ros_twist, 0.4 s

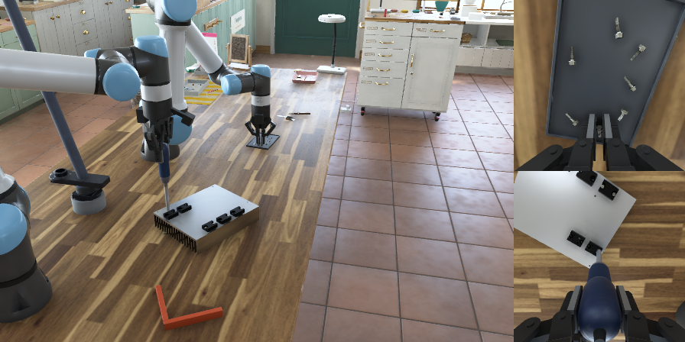R 302 -74 259, 0 -2 -100, 0 -100 2, 34. L 427 585 29, 1 -4 -100, 100 7 1, 6. Camera 802 -1122 781, -20 87 -46, 97 22 0

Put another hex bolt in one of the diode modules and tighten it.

right_twist: {linear: {x: 0.000, y: 0.000, z: 0.000}, angular: {x: 0.00, y: 0.00, z: 0.00}}
right_gripper: {position: 0.024}
left_twist: {linear: {x: -0.006, y: -0.030, z: 0.067}, angular: {x: -0.01, y: 0.07, z: 0.09}}
left_gripper: {position: 0.004}
